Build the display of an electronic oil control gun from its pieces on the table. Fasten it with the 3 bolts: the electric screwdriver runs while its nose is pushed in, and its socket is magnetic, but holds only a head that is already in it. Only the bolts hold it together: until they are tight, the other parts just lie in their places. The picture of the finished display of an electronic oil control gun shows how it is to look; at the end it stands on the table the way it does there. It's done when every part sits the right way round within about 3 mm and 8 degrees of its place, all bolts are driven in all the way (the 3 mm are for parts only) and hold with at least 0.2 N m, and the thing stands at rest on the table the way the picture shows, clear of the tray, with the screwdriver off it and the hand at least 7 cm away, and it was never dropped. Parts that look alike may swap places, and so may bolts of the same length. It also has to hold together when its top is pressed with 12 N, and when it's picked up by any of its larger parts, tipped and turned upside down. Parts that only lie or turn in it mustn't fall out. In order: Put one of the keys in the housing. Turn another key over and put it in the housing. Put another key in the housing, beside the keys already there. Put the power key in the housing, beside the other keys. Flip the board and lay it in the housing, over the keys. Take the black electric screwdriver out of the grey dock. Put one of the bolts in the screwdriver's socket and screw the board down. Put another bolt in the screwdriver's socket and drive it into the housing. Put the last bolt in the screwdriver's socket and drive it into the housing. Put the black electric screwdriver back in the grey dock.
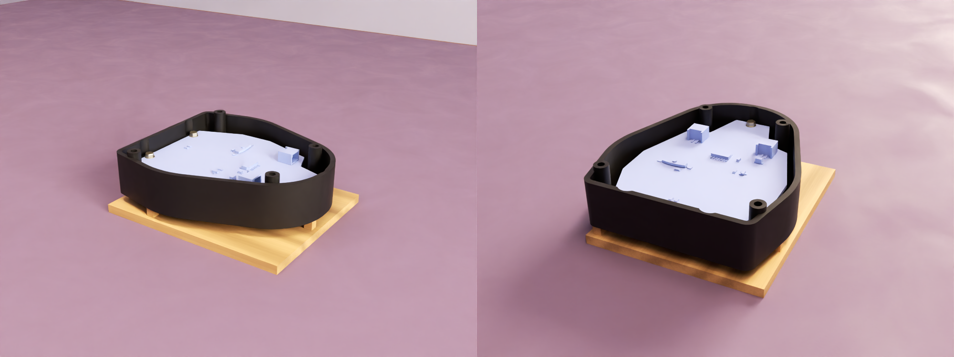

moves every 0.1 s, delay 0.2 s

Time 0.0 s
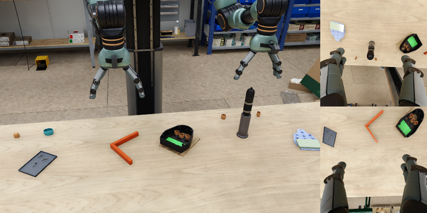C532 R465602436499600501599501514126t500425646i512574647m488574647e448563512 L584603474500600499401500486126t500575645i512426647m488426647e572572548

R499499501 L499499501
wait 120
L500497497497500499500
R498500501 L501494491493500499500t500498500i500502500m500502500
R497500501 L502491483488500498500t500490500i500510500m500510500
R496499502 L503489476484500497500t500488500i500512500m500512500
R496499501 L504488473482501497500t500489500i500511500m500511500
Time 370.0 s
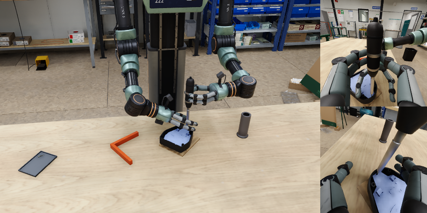C532 R527664490590541514525477406099t500441646i512558647m488558647e461609554 L528630485403503477477500597024t500521645i512479645m488480646e573610575

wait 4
L500499502
R500502501 L500501502
R500504501e500504498 L500503501e500505499
hold
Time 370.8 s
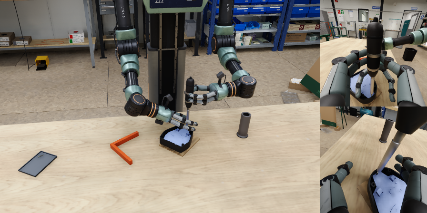C532 R527665490590541514525477406099t500441646i512558647m488558647e461609554 L528631485403503477477500597024t500521645i512479645m488480646e573610575

hold
hold
hold
hold
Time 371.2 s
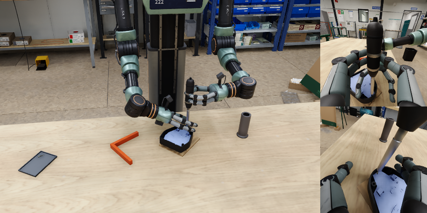C532 R527666490590541514525477406099t500441646i512558647m488558647e461611554 L528631485403503477477500597024t500521645i512479645m488480646e573611575

hold
hold
R500497501 L500498501
R500495501e500496499 L500496501
R500495501 L500496501
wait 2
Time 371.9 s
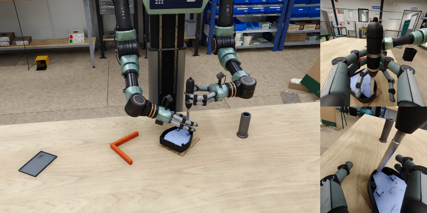C532 R527665490590541514525477406099t500441646i512558647m488558647e461610554 L528631485403503477477499597024t500521645i512479645m488480646e573611575

hold
hold
hold
hold
hold
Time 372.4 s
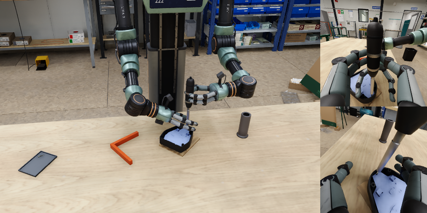C532 R527664490590541514525477406099t500441646i512558647m488558647e461609554 L528630485403503477477500597024t500521645i512479645m488480646e573610575

hold
hold
hold
hold
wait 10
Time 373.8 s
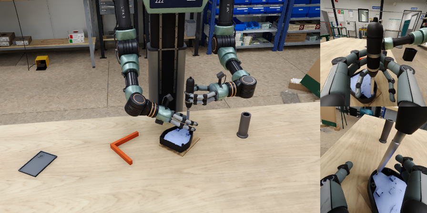C532 R527664490590541514525477406099t500441646i512558647m488558647e461609554 L528630485403503477477500597024t500521645i512479645m488480646e573610575

hold
hold
hold
hold
hold
Lt500472487
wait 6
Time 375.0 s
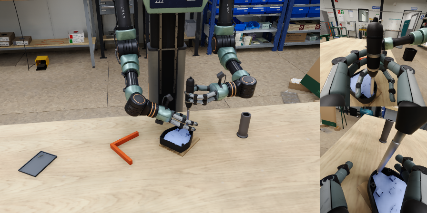C532 R527664490590541514525477406099t500441646i512558647m488558647e461609554 L528630485403503477477500597024t500521645i512479645m488480646e573610575

hold
hold
hold
hold
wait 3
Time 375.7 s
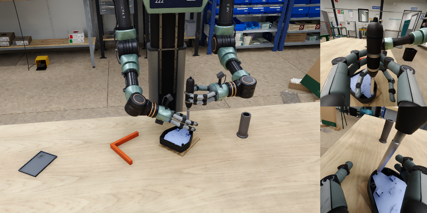C532 R527664490590541514525477406099t500441646i512558647m488558647e461609554 L528630485403503477477500597024t500521645i512479645m488480646e573610575

hold
hold
hold
hold
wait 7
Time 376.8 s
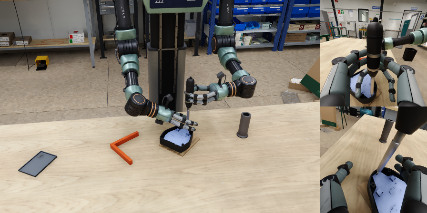C532 R527664490590541514525477406099t500441646i512558647m488558647e461609554 L528630485403503477477500597024t500521645i512479645m488480646e573610575

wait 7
L499498501
hold
hold
hold
hold
hold
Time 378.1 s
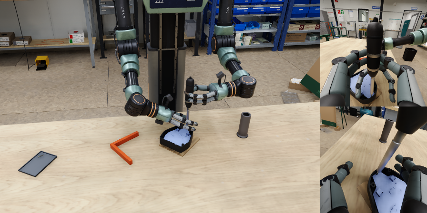C532 R527664490590541514525477406099t500441646i512558647m488558647e461609554 L528630485403503477477500597024t500521645i512479645m488480646e573610575

hold
hold
hold
hold
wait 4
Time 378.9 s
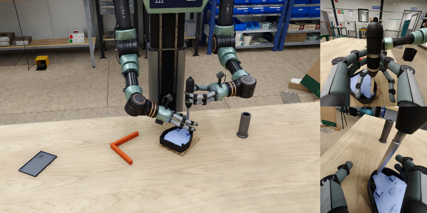C532 R527664490590541514525477406099t500441646i512558647m488558647e461609554 L528630485403503477477500597024t500521645i512479645m488480646e573610575

hold
hold
hold
hold
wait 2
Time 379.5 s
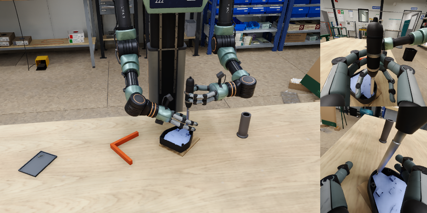C532 R527664490590541514525477406099t500441646i512558647m488558647e461609554 L528630485403503477477500597024t500521645i512479645m488480646e573610575

hold
hold
hold
hold
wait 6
